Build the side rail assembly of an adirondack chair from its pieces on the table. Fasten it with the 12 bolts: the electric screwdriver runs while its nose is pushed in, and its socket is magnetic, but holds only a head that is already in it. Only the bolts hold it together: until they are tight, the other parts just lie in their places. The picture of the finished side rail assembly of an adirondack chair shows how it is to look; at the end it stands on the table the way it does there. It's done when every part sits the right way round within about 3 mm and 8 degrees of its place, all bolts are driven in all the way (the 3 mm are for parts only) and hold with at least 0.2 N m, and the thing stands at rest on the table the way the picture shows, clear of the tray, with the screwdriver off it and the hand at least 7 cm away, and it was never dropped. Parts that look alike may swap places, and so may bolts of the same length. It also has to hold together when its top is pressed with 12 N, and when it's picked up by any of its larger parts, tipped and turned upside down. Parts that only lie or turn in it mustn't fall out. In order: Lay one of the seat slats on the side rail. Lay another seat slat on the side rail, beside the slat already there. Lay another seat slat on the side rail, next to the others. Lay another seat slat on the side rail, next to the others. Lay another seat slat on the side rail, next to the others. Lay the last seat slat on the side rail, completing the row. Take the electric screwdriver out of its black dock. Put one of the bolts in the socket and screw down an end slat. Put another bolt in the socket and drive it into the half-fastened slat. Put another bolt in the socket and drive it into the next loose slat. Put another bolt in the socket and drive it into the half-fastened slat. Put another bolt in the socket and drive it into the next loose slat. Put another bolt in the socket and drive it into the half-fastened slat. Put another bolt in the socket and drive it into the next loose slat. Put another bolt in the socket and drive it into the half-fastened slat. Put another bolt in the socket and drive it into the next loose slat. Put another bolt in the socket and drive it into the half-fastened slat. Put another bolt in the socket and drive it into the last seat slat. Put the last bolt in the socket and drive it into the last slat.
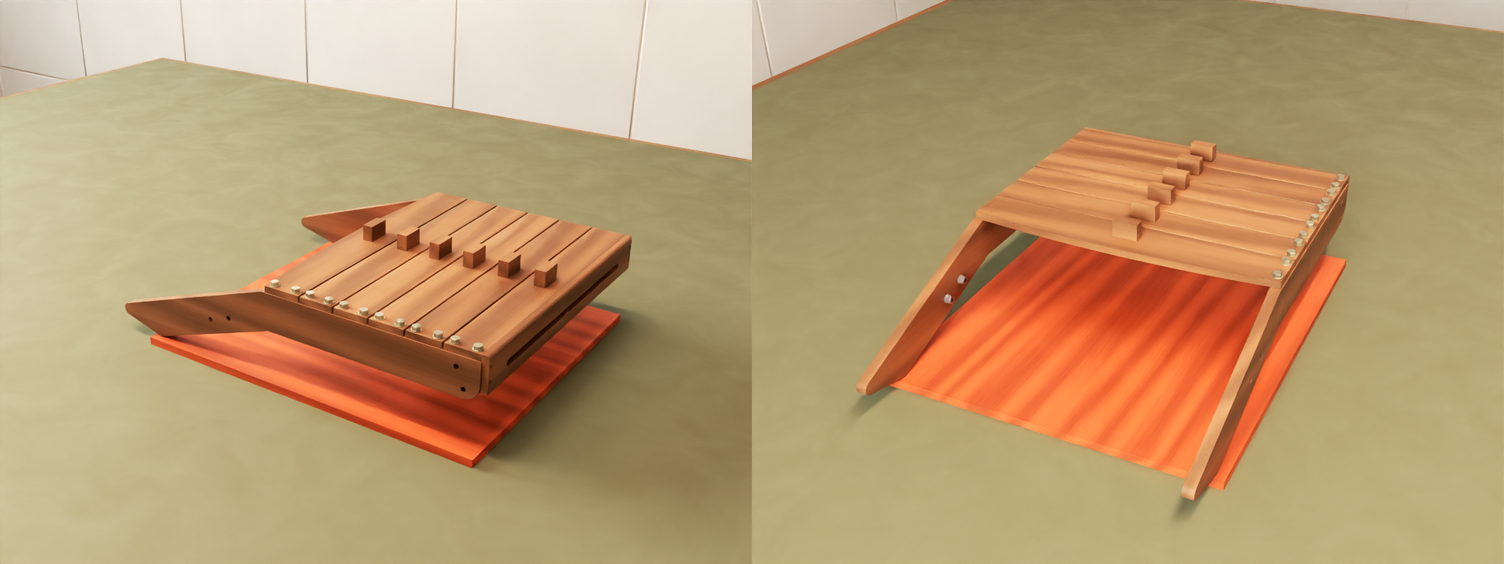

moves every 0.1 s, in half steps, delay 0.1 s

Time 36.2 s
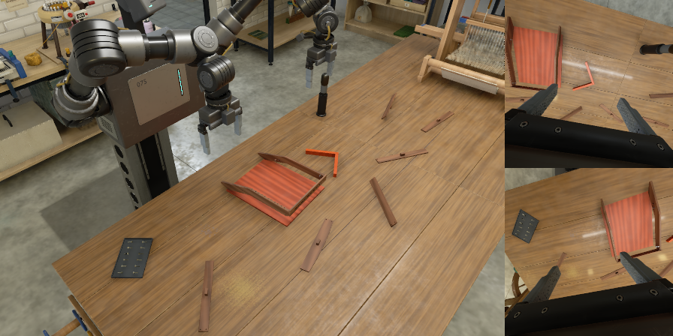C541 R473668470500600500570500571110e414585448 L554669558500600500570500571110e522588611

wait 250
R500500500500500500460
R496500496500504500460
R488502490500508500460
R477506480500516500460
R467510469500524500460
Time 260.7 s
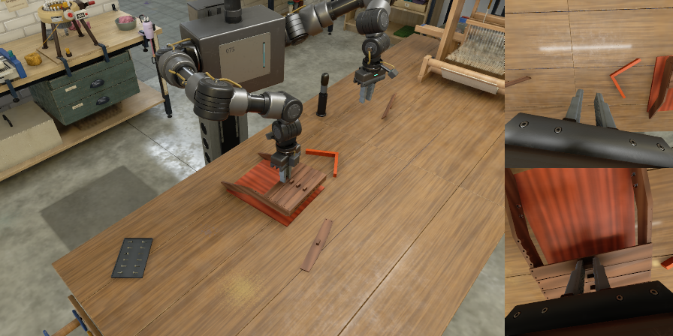C541 R522732499501600500564499577017e468638481 L600694563500600500414500449022e621607619

hold
R500500500
R500498500
R500496500
R500488500
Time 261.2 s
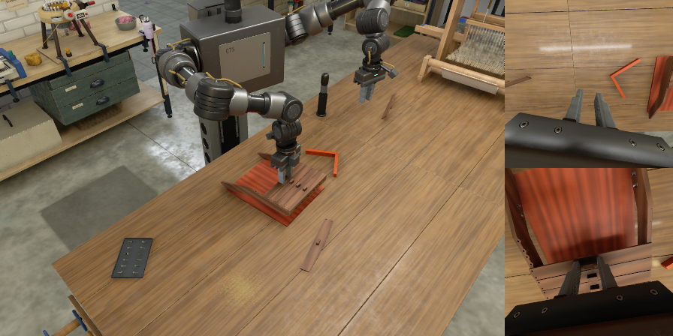C541 R522732499501600500564499577031e468638481 L600694563500600500414500449022e621607619

R500480500
R500470500
R500466500
R500466500
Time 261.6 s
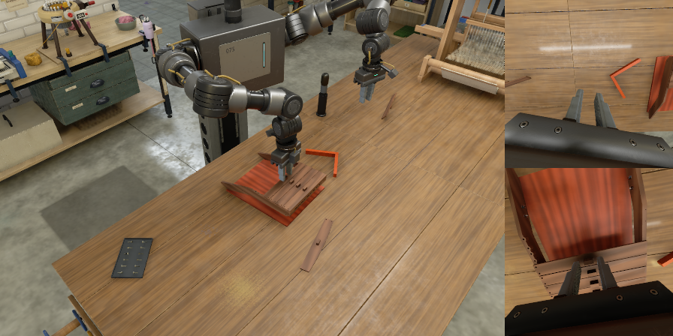C541 R522728498501600500564499577031e468636481 L600694563500600500414500449022e621607619

R500468500
R497472500
R497478500
R498488501
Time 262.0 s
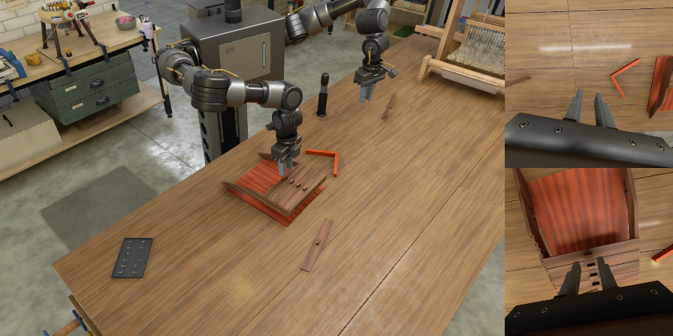C541 R522722498501600500564499577031e467632481 L600694563500600500414500449022e621607619

hold
hold
hold
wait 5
B500500503
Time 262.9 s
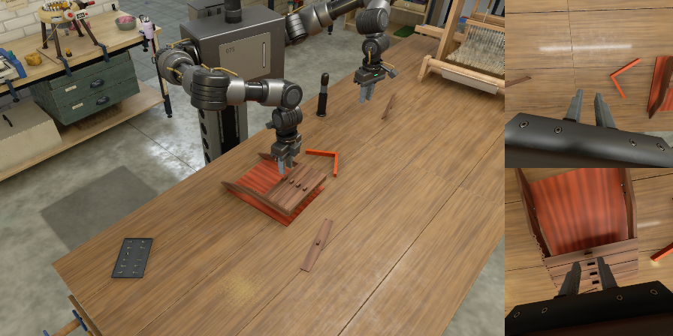C541 R522721499501600500564499577031e466631481 L600694563500600500414500449022e621607619

R508500503500498500500 L504500510500498500500 B500500515
R526500512500494500500e527494516 L511500531500494500500 B500500533
R550498525500488500500 L519500557500488500500 B499500550
R560496536498486501500 L523502574500486500500 B499500560
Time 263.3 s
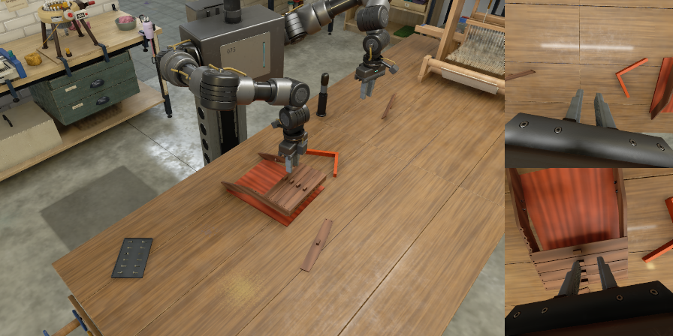C541 R531721502501600501558499582031e473631482 L603694574500600501419501442022e621608627

R552498536498486501500 L517500570500486500500 B499500564
R527500523 L506500542 B499500558
R500500500502498499500 L497498502500498500500 B499500545
R476500477502506499500 L492498465502506499500 B500500528
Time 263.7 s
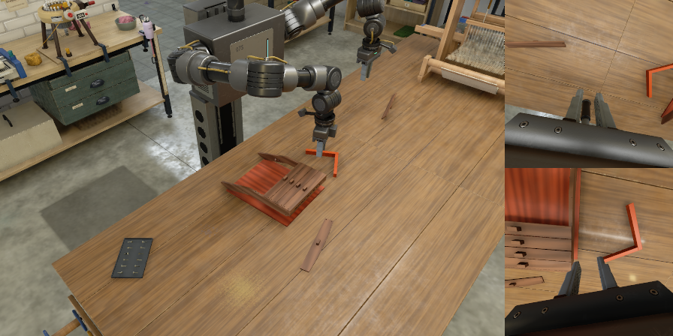C541 R556721522500600500536500593031e504630492 L609694609500600500435500424022e615611665

R458500458502512499500 L495498437502512499500
R452502452500514500500 L497498426502516499500
R458502458500512500500e461494461 L494498434500514500500
R472500478500508500500 L494498461
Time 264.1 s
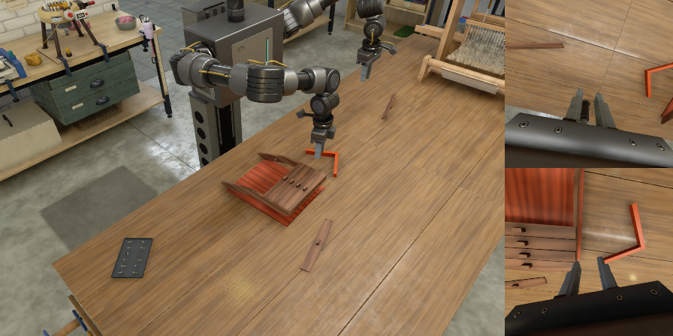C541 R553721519501600501539499592031e504631488 L609694604500600501433500426022e614609663

R486498494 L497500484
R496500500500502500500
R500500500
hold
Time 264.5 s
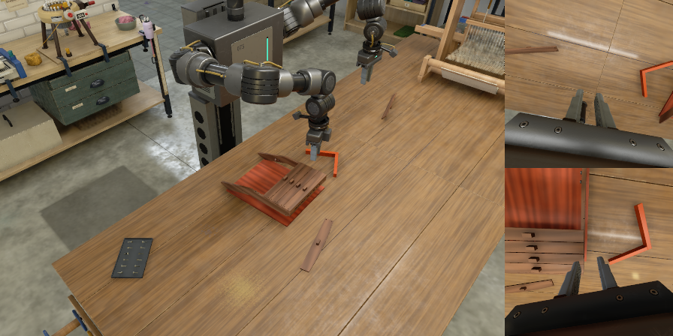C541 R549721516501600501542499591031e501630485 L608694599500600500431500428022e614607657

hold
hold
hold
hold
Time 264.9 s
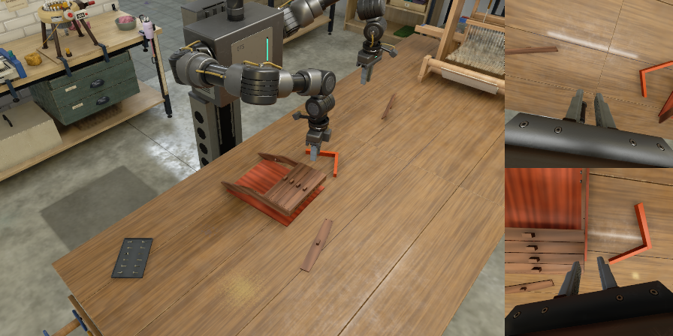C541 R549721516501600501542499591031e500630485 L608694598500600500431500428022e614607657

hold
hold
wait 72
L501500502500498500504
L506506504500490500500
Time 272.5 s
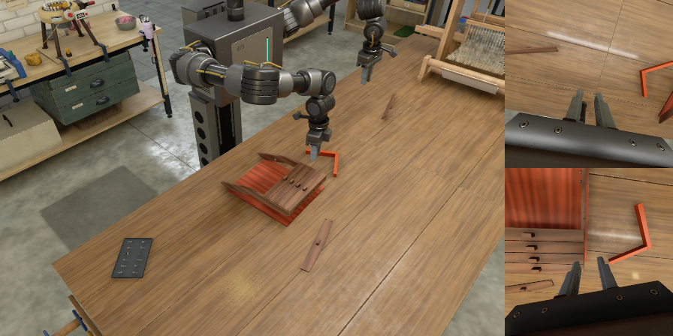C541 R549721516501600501542499591031e500630485 L608694599500600500431500428022e614607657

L515512508501480502500
L528520515501466502500
L540528523504452503500
L553538532504436503500
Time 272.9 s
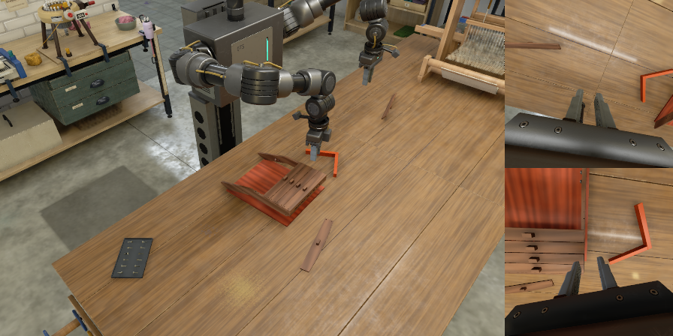C541 R549721516501600501542499591031e500630485 L611696600499600501440500420022e615609658

L561544539504424505500
L570550544506414504500e510538524
L574552546508410503500
L576554545510408502500
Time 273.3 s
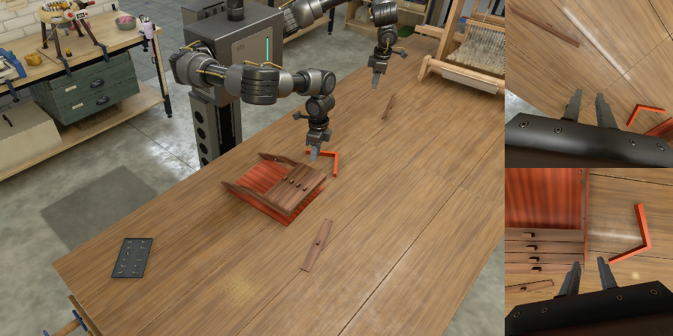C541 R549721516501600501542499591031e500630485 L622704607495600503483502401026e618617663

L577554544510406502500
L577556544512406501500
L575554544512410501500e511534495
L567556541511418499500
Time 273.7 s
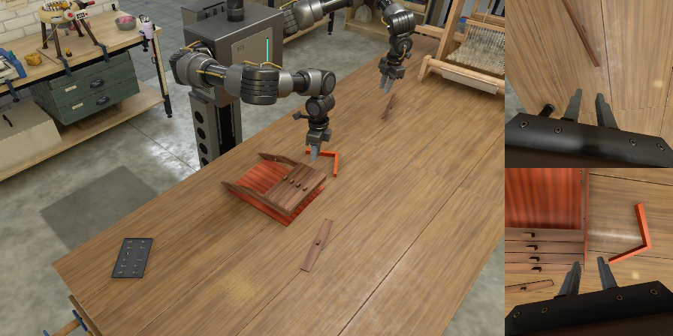C541 R549721516501600501542499591031e500630485 L635713614491600505536507407026e620625665

L557556534511428499500
L544558527509442500500
L532556520506456499500
L519552515504474498500
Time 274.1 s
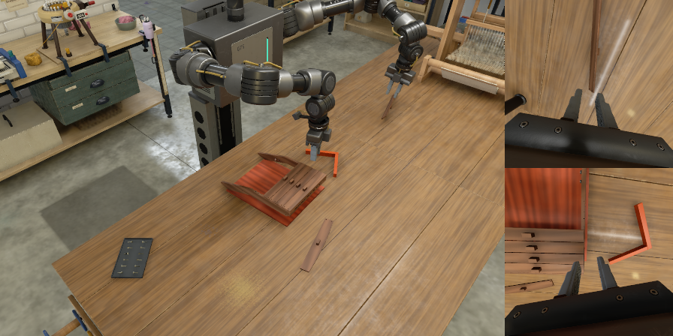C541 R549721516501600501542499591031e500630485 L648725623487599507581515443026e622632662

L507544510502486499500
L502532504
L498520501
hold
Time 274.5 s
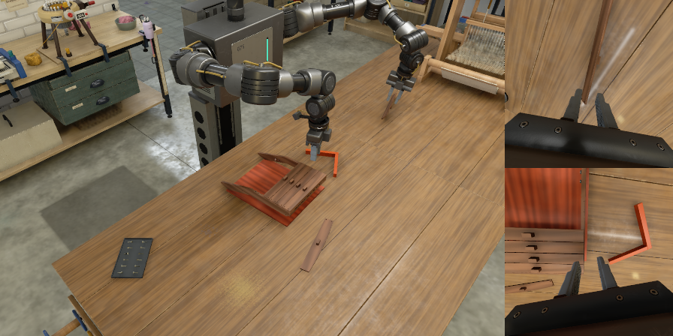C541 R549721516501600501542499591031e500630485 L651734625486599507587515454026e623638661

hold
L500500500
hold
hold
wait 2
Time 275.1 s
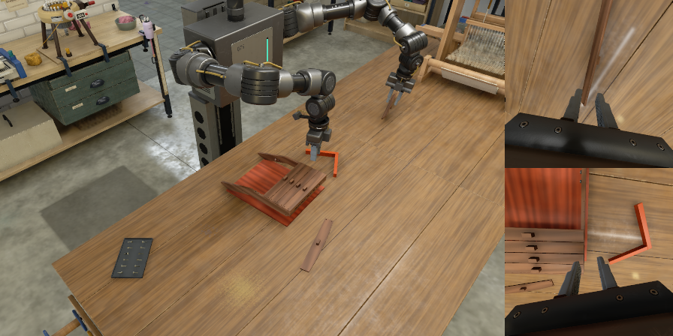C541 R549721516501600501542499591031e500630485 L651735625486599507587515454026e623638661

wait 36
L498502501
L498510501
L496520502
L495530504502498499500e503528505
L495538504
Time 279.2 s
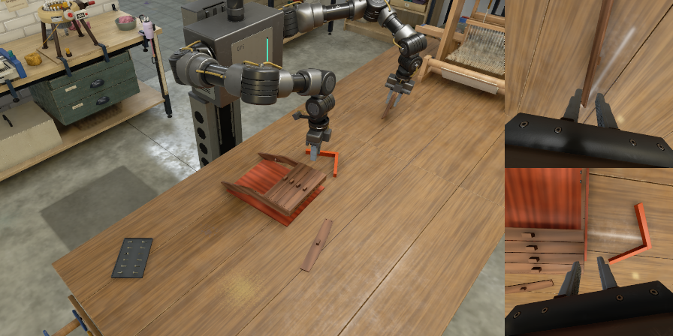C541 R549721516501600501542499591031e500630485 L650738625486599507587515454026e623639660

L494544505
L495542503
L495534503
L496524502
